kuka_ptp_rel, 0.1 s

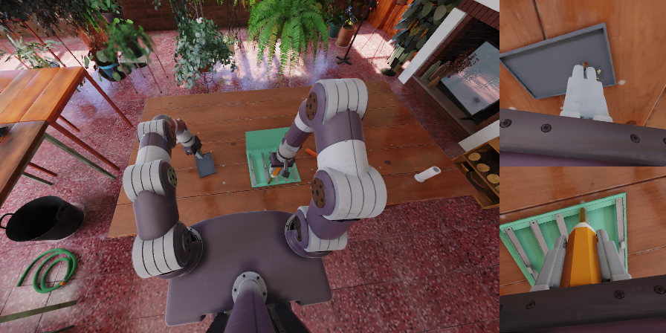R joints 3 13 43 107 27 19 -28, 363 -172 902, 1 15 -99, 0 99 15, 34. L joints 7 64 21 53 15 48 -123, 557 206 806, -6 -20 -98, 97 -26 0, 2. Torso joints 731. Base. Camera 9 -8 1590, 49 -6 -87, -12 -99 0

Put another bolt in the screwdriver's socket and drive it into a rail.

R: PTP_REL {A1 2.21, A2 -0.07, A3 1.32, A4 -1.52, A5 2.46, A6 1.73, A7 -4.41}
R: GRIP(25.2)
L: GRIP(0.0)
